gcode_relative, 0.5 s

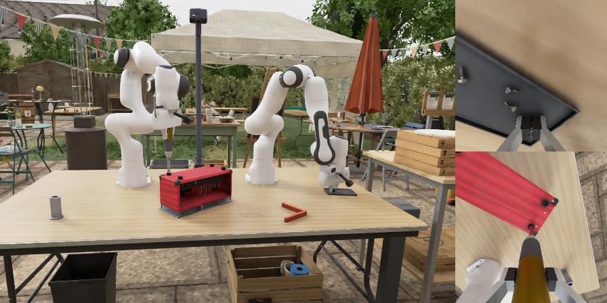R 442 -150 1086, 2 2 -100, 91 -40 1, 34. L 278 688 776, -6 -3 -100, 41 -91 0, 2. Camera 1767 -82 1281, -97 14 -19, 13 99 2

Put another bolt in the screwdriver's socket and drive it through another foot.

T1 G91 G1 X0.0 Y0.0 Z0.0 A0.0 B0.0 C0.0 S23.7
T2 G91 G1 X0.0 Y0.0 Z0.0 A0.0 B0.0 C0.0 S5.5
